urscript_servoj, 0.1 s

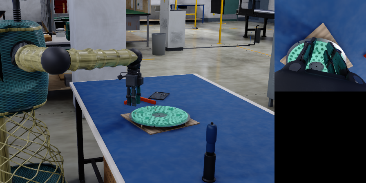R joints 148 80 29 120 -84 -83 81, 568 -493 88, 0 0 -100, 72 69 0, 34. Torso joints 512. Base. Camera -30 -2162 646, 33 90 -27, 94 -35 0
servoj([2.5855, 1.4002, 0.5079, 2.0917, -1.4741, -1.4539, 1.4075])
rq_move(177)
set_torso([0.512])
set_base([0.000, 0.000, 0.0000])

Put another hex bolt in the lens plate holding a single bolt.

servoj([2.5288, 1.3499, 0.5474, 2.0855, -1.4521, -1.4184, 1.1621])
rq_move(169)
set_base([0.000, 0.000, -0.0001])
